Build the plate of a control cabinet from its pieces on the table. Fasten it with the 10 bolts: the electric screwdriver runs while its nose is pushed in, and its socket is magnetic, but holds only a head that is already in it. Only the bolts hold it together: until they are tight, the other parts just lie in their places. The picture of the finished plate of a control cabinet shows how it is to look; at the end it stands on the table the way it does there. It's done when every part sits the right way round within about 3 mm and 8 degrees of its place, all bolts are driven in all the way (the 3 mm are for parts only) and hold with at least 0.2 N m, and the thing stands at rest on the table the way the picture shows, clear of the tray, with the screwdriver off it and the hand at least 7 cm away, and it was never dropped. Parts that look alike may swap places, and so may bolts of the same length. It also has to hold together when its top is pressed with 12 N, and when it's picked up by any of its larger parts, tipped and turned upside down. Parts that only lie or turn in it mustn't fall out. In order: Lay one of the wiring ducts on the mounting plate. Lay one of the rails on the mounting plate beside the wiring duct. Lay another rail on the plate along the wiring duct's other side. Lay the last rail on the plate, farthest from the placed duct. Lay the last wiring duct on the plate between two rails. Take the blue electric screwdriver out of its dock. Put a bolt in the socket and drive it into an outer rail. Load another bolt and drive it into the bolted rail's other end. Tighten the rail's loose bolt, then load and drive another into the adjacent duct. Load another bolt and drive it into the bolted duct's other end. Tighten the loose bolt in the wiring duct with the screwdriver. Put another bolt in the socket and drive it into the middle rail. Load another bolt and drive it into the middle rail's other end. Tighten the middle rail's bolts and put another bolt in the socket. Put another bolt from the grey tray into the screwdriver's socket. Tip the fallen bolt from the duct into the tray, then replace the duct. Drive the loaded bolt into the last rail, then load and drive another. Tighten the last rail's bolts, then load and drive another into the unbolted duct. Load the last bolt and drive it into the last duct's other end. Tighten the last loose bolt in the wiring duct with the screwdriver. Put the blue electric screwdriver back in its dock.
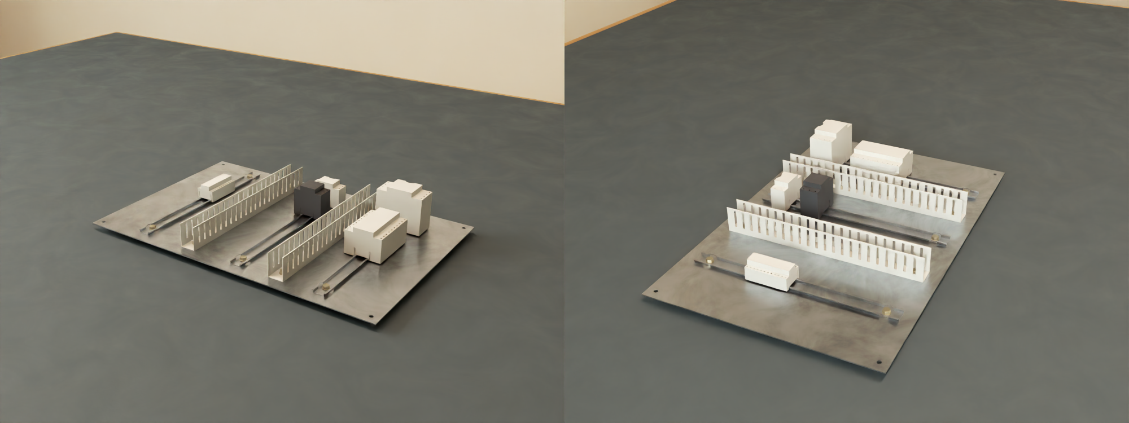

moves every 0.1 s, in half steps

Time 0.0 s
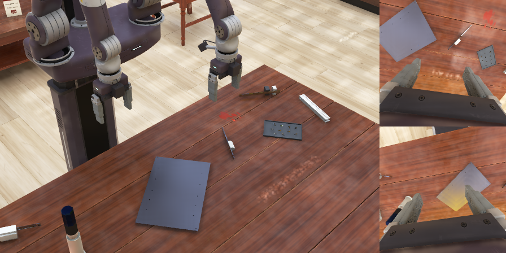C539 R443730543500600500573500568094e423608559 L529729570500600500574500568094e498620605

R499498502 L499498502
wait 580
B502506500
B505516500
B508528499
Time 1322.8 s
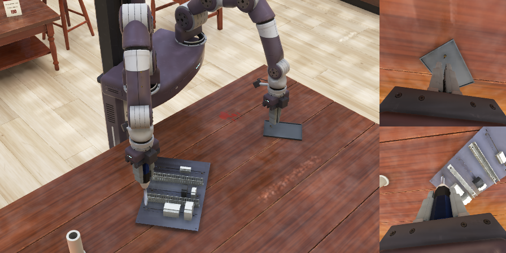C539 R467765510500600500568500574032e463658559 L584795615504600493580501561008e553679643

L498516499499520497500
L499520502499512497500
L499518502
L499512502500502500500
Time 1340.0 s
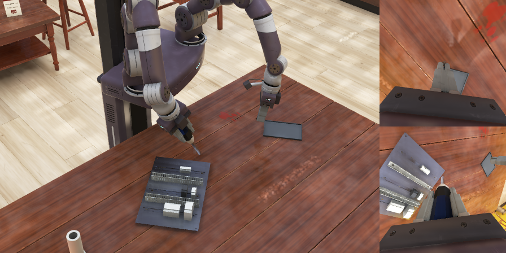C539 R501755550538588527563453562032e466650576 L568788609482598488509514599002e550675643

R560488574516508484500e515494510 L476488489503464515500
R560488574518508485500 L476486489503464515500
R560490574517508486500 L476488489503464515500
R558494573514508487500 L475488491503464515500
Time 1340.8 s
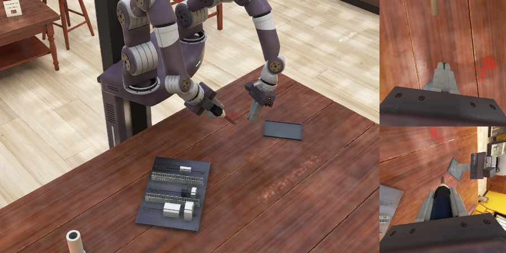C539 R526753579557574537560432542032e474649583 L559784604468593480456504590002e550673642

R537504545507506495500 L485490494501478510500
R527506533 L490494497501488507500
R518508521503502499500
R509508512 L499498502
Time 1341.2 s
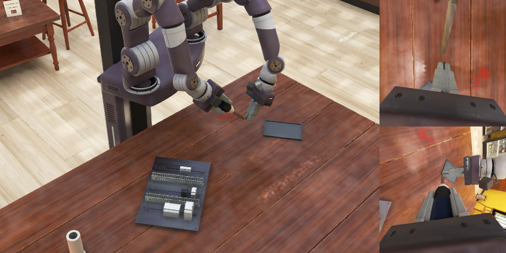C539 R533755586559571538560430538032e478651585 L557782603465591477447501585002e549672642

L499498502500498500500
hold
hold
hold
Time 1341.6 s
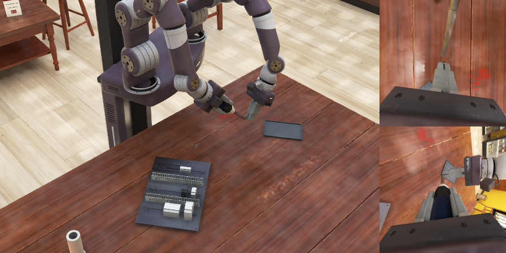C539 R534755586559571538560430538032e478652584 L557782603465591477446501584002e549672643

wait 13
R502498505
R503500511
R504502514e514500496
R504502514
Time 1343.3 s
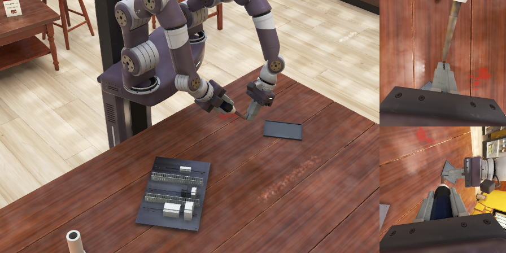C539 R535756588559571538560430538032e479652584 L557782603465591477446500584002e550672642

R504502509 L499498502
R502502505501500498500
hold
R498498504
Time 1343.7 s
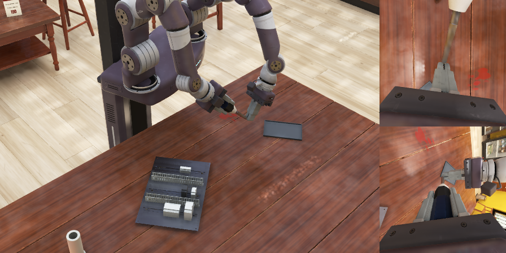C539 R535757589560571538560429538032e481652584 L557782603465591477446501584002e550672642

hold
hold
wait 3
R497496501
Re506498494
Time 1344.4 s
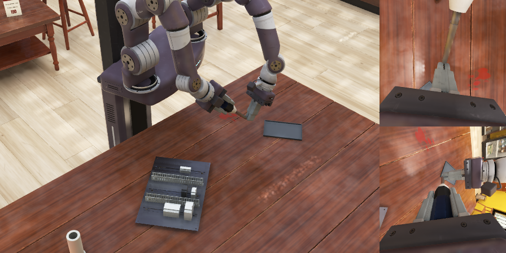C539 R535757589560571538560429538032e481652584 L557782603465591477446501584002e550672642

R499498502
R503502504 L499498502
R502504505
R503502506
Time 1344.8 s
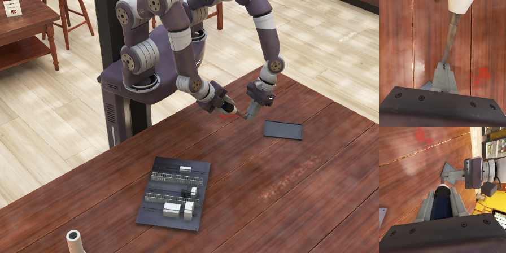C539 R536758589560571538560429538032e482652583 L557783603466591477446500584002e550672642

R505504507
R506504506
hold
R503502506
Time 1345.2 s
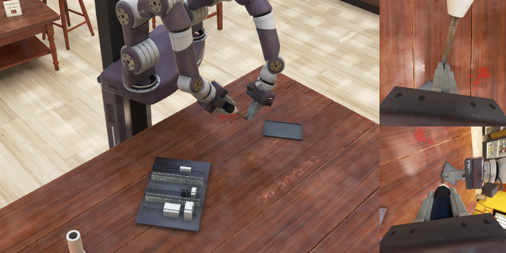C539 R536758589559571538560430538032e483653583 L557783603466591478446501584001e550672642

hold
R500500504
R499496502
R497494501
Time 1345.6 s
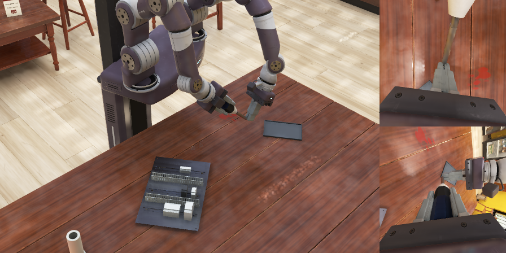C539 R536758589559571538560430538033e483653583 L557783603466591478446500584001e550672642

R497494501
R497494501
hold
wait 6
R498496504
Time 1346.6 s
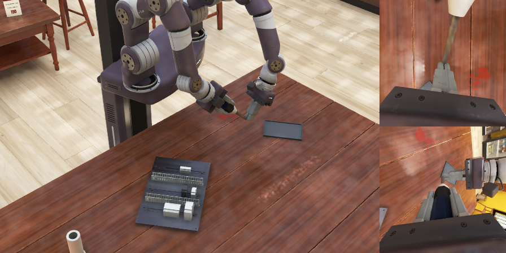C539 R536758589559571538560429538033e482652583 L557782603465591477446501584001e550671642

hold
R497494501
R497494501
hold
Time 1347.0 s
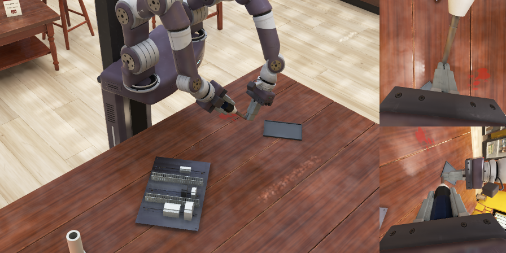C539 R536758589560571538560430538033e482652583 L557782603465591477446501584001e550671642

hold
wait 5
L499502502500500500515
L499502502500500500512
L499500502
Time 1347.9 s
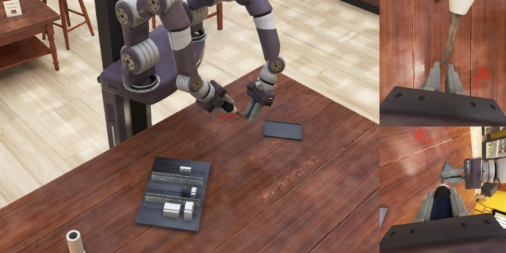C539 R536758589560571538560429538033e482652583 L557783603465591477446500584013e550672642

hold
R497496501 L499498502
R494492499 L503502504
R489488494 L506504510501500498500
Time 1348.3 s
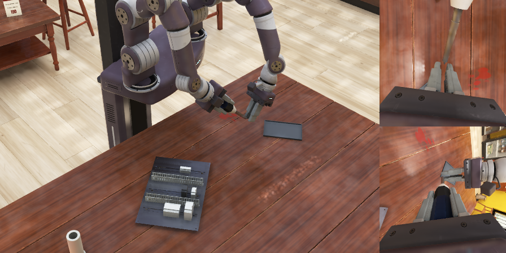C539 R535757589560571538560429538033e481652583 L557783603465591477446500584013e550672642

R485482482499498502500 L516504525502500496500
R478482465499496502500 L525500541504500493500
R471486441499494506500 L536492563507500488500
R468492421497492510500 L540482581509500484500
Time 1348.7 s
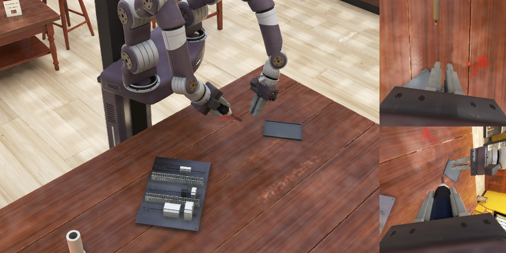C539 R530754579556573540560431540032e479650580 L563782613471594480446501584013e552670646

R469500407495490513500 L546474591512500482500
R469504399491490516500 L549472598512500482500
R466504395489492519500 L552472601512500482500
R464502396487494520500 L551474603515500481500
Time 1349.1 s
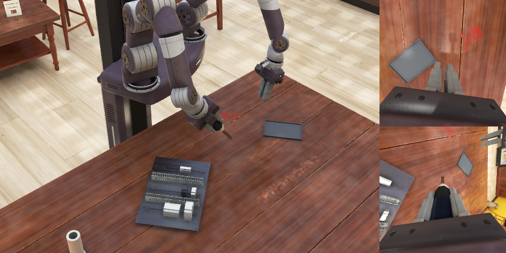C539 R523755558544581540565441548032e478651570 L574777633484598487446502584013e553662657

R465502398483496523500 L551472603515500481500
R467502398481498526500 L549470602514500483500
R468500396478500527500 L546472596513500484500
R467502393476502528500 L541476584513500484500
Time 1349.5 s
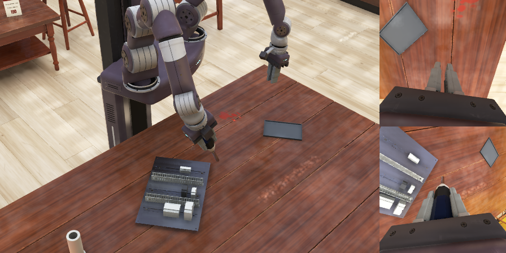C539 R516755536527592529573461555032e479652563 L584771653496600496446501584013e552656668

R465500394476504528500 L531482560509500487500
R465498397474508527500 L520486538507500492500
R468500400472508526500 L507492520
R472502409473508524500
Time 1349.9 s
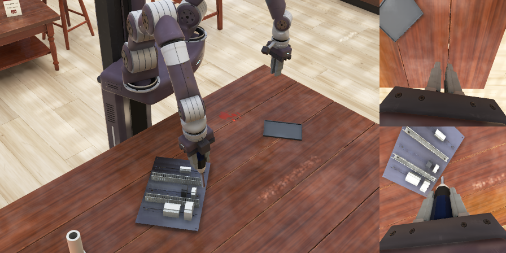C539 R509756517512598513581483557032e480655558 L588769660500600499446501584013e551654672

R477506426477508521500
R482510445481506514500
R491510467486504508500
R494508485
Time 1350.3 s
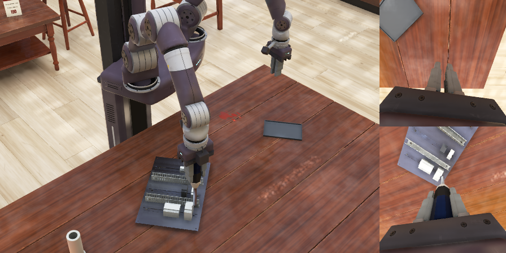C539 R506759504500600500584500554032e482659554 L588769660500600500446501584013e551654672

hold
hold
L501500503
hold
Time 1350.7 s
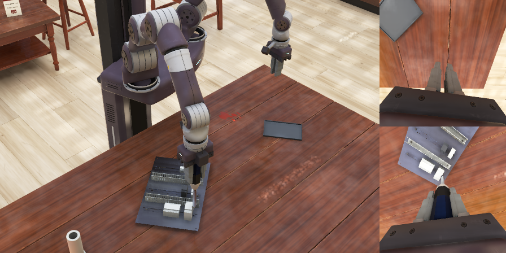C539 R505759504500600500584500554032e482659554 L588769660500600500446501584013e551654672

hold
hold
hold
hold
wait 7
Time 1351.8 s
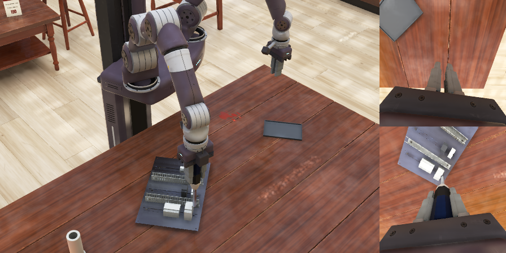C539 R505759504500600500584500554032e482659554 L588769660500600500446501584013e551654672

hold
hold
hold
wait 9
R498498504
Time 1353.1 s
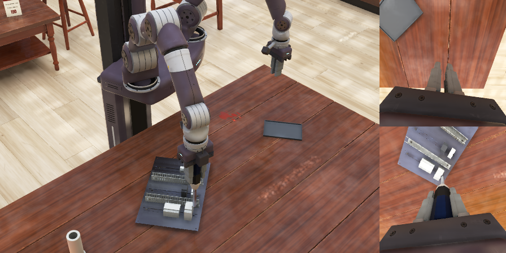C539 R505759504500600500584500554032e482659554 L588769660500600500446501584013e551654672

R498500504
R499502502
R497506501
R497508501
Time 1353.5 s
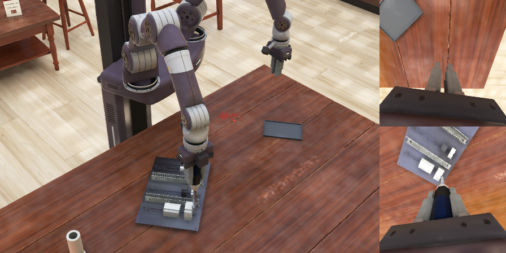C539 R505761504500600499584500554032e482660553 L588769660500600500446501584013e551654672

R498508504
R498508504
R498508504
R499506502
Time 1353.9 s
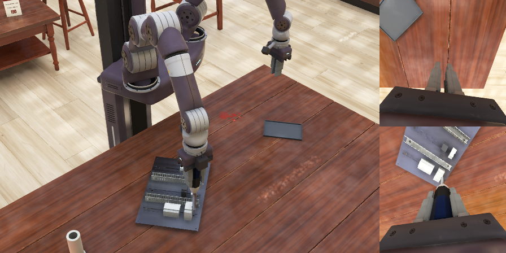C539 R505764504500600500584500554032e483661552 L588769660500600500446501584013e551654672

R497506501
R496508503
R496508503
R498508504
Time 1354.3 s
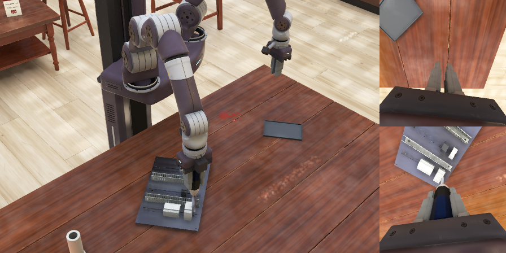C539 R505766504500600500584500554032e483663551 L588769660500600500446501584013e551654672

R499506502
R499506502
R499506502
R498506504
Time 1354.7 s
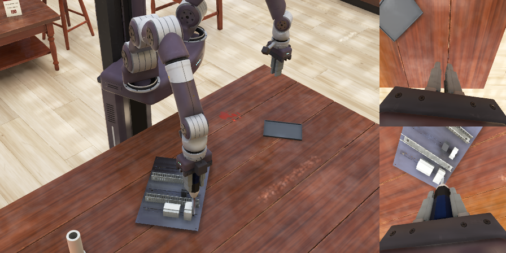C539 R505768504500600500584500554032e483664550 L588769660500600500446501584013e551654672

R498502504
R498500504
R499500502
R499502502
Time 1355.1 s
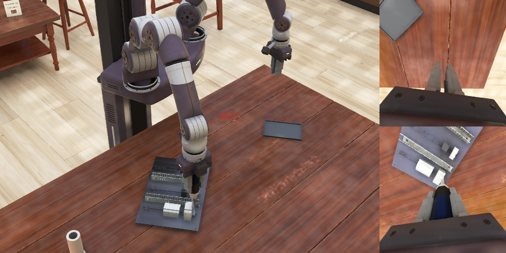C539 R505770504500600500584500554032e483664550 L588769660500600500446501584013e551654672

hold
R500500504
R499496502
R499496502
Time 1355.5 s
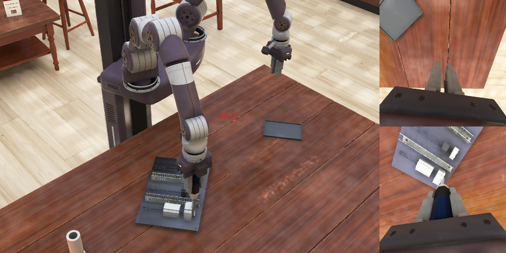C539 R505770504500600499584500554032e484665550 L588769660500600499446501584013e551654672

hold
hold
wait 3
R501496507
R500498509
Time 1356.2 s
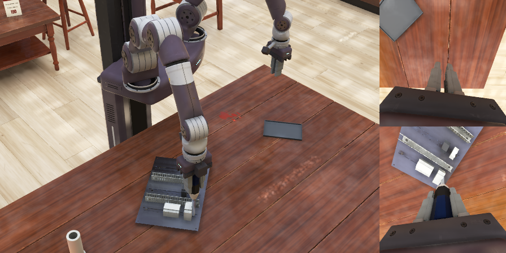C539 R505770504500600499584500554032e484665550 L588769660500600500446501584013e551654672

R498498504
R496498498
R501498498
R505498503
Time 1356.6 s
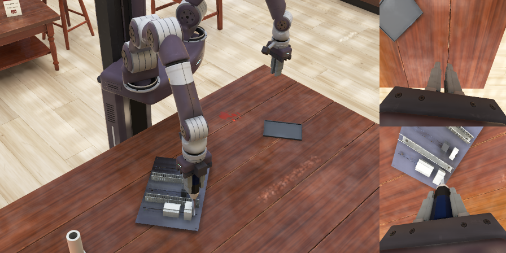C539 R505770504500600500584500554032e484665550 L588769660500600500446501584013e551654672

R502498505
R495496504
R495496502
R501496498
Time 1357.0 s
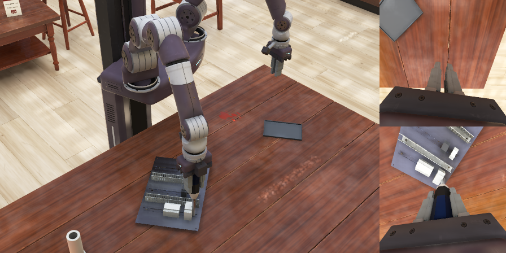C539 R505770504501600499584500554032e483664550 L588769660500600500446501584013e551654672

R501496503
R500496509
hold
hold
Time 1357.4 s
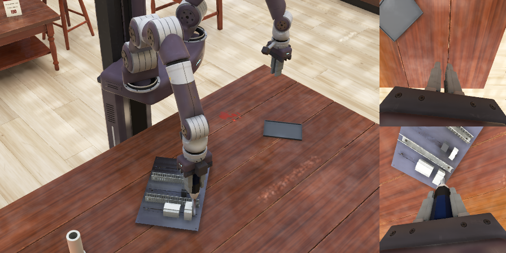C539 R505770504500600498584501554032e484664551 L588769660500600500446501584013e551654672

hold
hold
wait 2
R498498504
R497498501
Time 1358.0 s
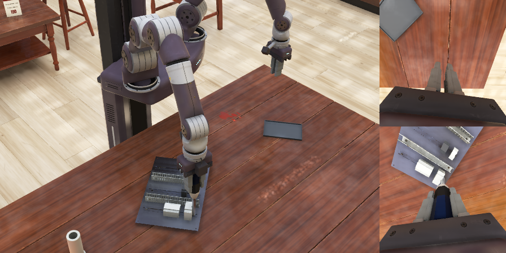C539 R505770504500600499584501554032e484664551 L588769660500600500446501584013e551654672

R497500501
R499502502
R498504504
R498506504
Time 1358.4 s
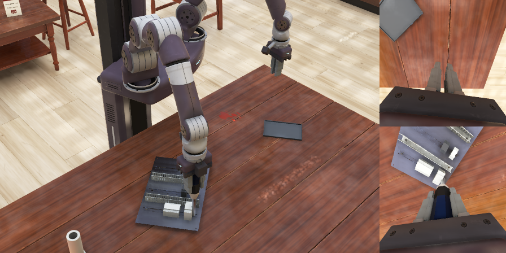C539 R505770504500600499584500554032e484665550 L588769660500600499446501584013e551654672

hold
R499504502
hold
R499504502
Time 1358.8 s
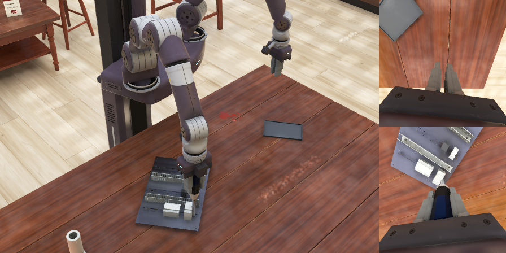C539 R505771504500600499584500554032e484665550 L588769660500600499446501584013e551654672

hold
hold
hold
hold
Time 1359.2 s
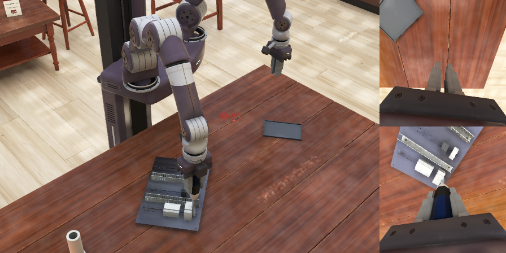C539 R505771504500600499584500554032e484665550 L588769660500600499446501584013e551654672

hold
hold
hold
R499500502
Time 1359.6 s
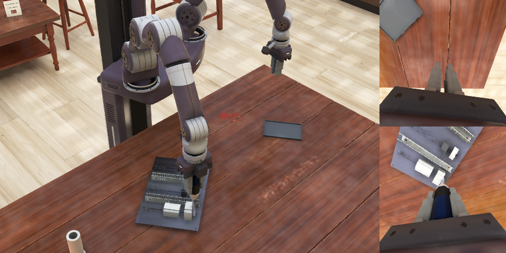C539 R505771504500600499584500554032e484665550 L588769660500600499446501584013e551654672

R499496502
R498494504
hold
hold
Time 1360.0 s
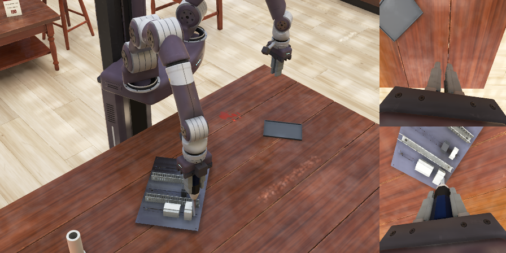C539 R505771504500600499584500554032e484665550 L588769660500600500446500584013e551654672

hold
hold
hold
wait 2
R499498502
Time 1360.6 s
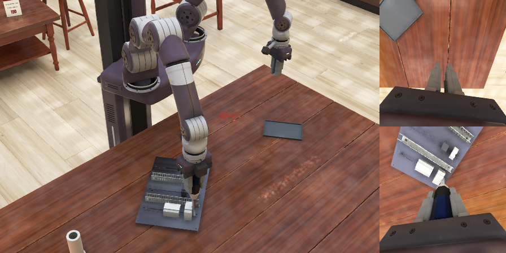C539 R505771504500600499584500554032e484665550 L588769660500600500446501584013e551654672

R501502503
R501504503
R498506504
R498506504
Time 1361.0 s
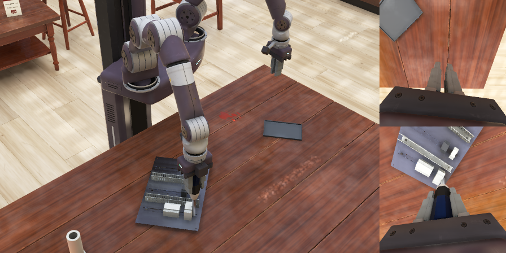C539 R505771504500600499584501554032e484665550 L588769660500600499446501584013e551654672

hold
hold
hold
hold
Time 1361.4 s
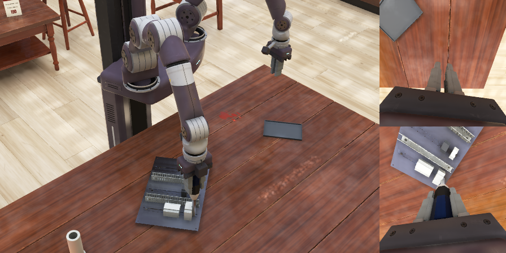C539 R505771504500600499584501554032e484665550 L588769660500600499446501584013e551654672

hold
hold
hold
R499504502
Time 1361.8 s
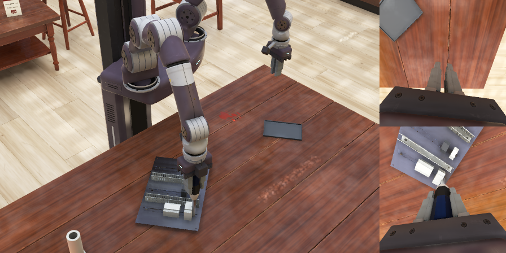C539 R505771504500600499584501554032e484665550 L588769660500600499446501584013e551654672

hold
hold
hold
R498504504
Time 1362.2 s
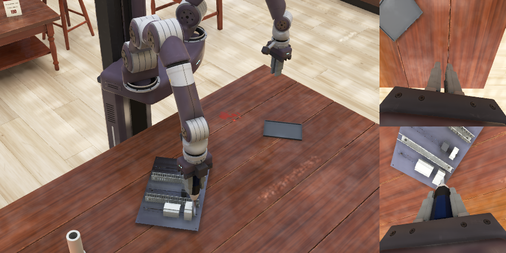C539 R505771504500600499584500554032e484666549 L588769660500600499446501584013e551654672

hold
hold
hold
R499504502
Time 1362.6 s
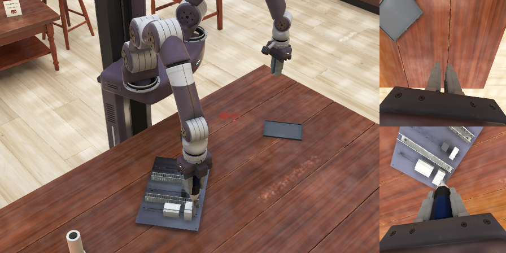C539 R505771504500600499584500554032e484665550 L588769660500600499446501584013e551654672

hold
hold
hold
R498504504
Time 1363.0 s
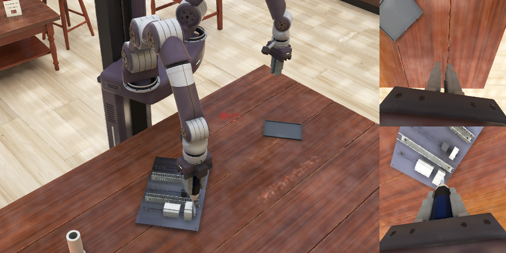C539 R505771504500600499584500554032e484666549 L588769660500600499446501584013e551654672

hold
hold
hold
hold
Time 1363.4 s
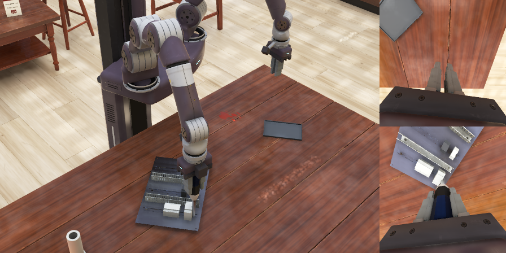C539 R505772504500600499584500554032e484666549 L588769660500600499446501584013e551654672

hold
hold
hold
hold
